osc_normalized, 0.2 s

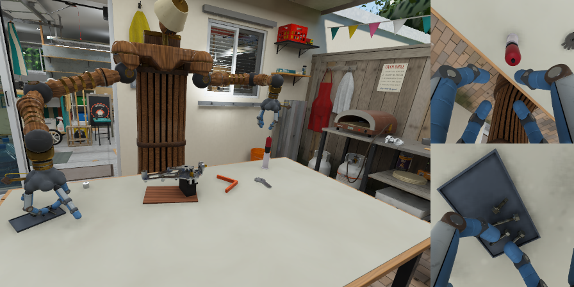R 651 -526 16, 0 0 -100, -76 65 0, 16, tips 0 -18 163, 146 0 158, 0 17 163, -146 0 157. L 386 611 295, -14 0 -99, 99 8 -14, 61, tips 0 40 179, 41 0 179, 0 -40 179, -41 0 179. Base. Camera 1549 -221 540, -89 36 -27, 36 93 7

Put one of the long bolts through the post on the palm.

[0.004, 0.001, -0.034, 0.000, 0.000, 0.000, 0.84, 0.000, 0.000, 0.000, 0.000, 0.000, 0.000, 0.000, 0.000, 0.000, 0.000, 0.000, 0.000, 0.000, 0.000, 0.000, 0.000, 0.000, 0.000, 0.38, 0.000, 0.000, 0.000, 0.000, 0.000, 0.000, 0.000, 0.000, 0.000, 0.000, 0.000, 0.000, 0.000, 0.000, 0.000]
